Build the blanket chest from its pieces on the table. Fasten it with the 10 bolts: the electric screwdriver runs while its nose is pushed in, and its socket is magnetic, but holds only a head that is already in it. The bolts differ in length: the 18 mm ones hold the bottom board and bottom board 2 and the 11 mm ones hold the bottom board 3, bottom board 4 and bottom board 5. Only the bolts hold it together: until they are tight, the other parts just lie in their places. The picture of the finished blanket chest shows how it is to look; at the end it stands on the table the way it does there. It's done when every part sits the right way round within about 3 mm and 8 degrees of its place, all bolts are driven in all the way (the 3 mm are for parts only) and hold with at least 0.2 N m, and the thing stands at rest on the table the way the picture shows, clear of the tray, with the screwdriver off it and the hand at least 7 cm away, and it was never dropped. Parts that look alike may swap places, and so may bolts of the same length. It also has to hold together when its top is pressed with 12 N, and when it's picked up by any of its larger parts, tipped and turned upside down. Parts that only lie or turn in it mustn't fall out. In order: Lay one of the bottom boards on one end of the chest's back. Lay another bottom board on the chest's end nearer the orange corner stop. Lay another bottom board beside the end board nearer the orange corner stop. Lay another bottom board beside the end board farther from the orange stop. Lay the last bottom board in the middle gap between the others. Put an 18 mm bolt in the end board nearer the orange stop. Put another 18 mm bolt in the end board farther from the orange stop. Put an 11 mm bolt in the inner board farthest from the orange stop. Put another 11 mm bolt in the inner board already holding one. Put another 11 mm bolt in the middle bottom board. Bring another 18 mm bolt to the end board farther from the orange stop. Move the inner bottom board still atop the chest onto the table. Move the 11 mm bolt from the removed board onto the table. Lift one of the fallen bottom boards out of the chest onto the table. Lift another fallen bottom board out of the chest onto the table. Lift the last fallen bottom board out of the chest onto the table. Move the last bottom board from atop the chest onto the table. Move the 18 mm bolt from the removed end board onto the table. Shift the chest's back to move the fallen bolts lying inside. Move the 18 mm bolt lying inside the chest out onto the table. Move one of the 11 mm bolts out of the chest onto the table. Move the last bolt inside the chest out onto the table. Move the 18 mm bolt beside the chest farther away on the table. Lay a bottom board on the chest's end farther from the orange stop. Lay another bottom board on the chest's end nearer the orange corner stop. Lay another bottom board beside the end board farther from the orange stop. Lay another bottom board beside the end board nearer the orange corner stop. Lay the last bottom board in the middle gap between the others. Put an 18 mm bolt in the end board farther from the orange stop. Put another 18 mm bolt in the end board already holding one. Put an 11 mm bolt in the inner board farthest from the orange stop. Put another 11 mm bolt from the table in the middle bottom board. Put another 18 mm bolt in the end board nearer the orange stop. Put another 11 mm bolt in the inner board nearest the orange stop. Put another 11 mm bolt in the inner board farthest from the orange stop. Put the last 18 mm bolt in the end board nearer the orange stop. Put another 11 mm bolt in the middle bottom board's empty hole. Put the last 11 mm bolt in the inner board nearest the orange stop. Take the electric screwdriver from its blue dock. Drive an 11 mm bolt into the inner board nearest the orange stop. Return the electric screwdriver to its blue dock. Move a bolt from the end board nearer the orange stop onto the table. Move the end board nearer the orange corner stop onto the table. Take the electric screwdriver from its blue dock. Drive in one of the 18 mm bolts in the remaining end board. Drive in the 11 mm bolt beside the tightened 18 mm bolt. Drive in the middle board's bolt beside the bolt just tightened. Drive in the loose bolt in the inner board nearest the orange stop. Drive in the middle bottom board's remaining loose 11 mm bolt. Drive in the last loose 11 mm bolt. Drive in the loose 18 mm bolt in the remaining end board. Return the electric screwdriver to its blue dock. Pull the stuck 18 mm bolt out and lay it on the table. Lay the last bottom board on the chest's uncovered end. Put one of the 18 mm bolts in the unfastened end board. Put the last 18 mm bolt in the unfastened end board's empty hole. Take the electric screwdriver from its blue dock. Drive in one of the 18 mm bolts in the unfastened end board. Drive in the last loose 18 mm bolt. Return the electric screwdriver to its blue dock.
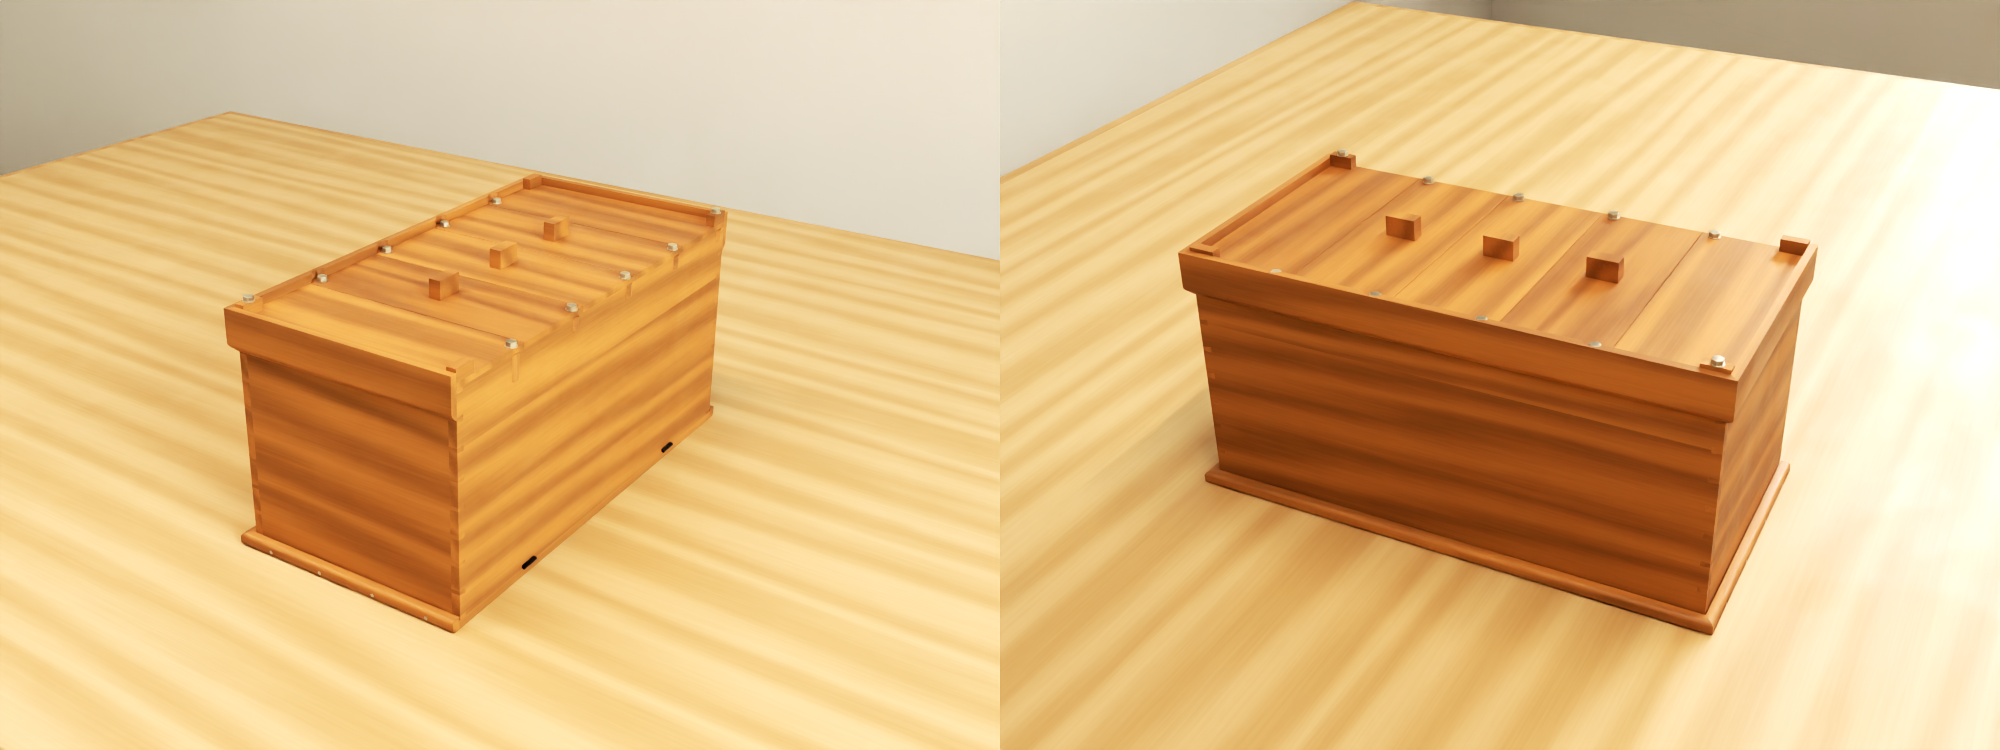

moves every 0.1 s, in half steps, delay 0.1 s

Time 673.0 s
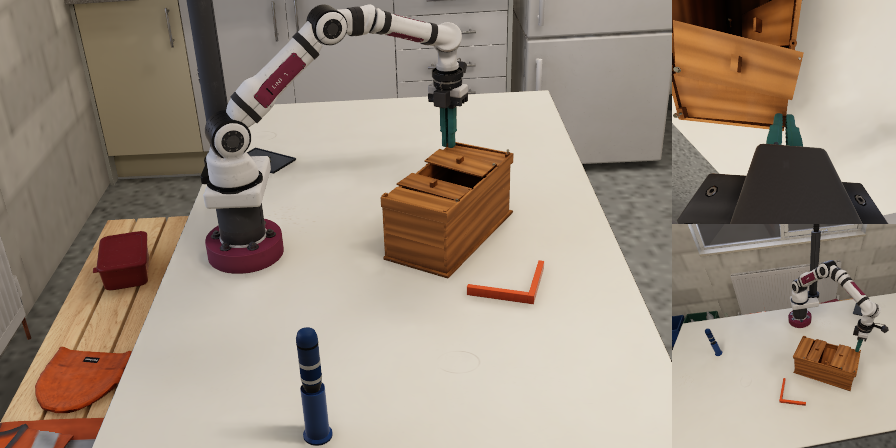C529 R550708700500600500416501554005

hold
hold
hold
hold
hold
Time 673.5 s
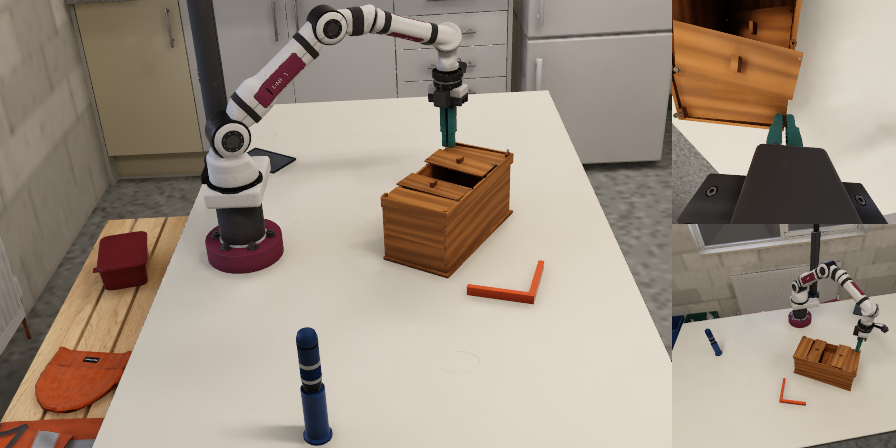C529 R550708700500600500416501554005

hold
hold
hold
hold
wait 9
R500500500502498502500
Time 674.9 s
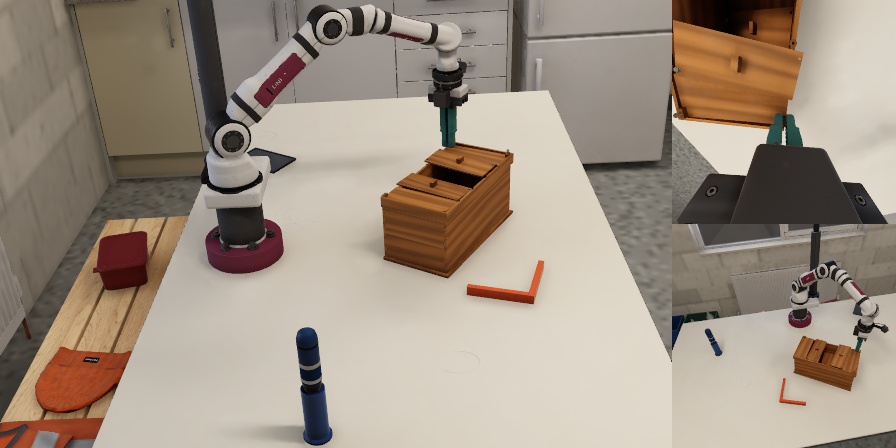C529 R550708700500600500416501554005

hold
hold
hold
hold
hold
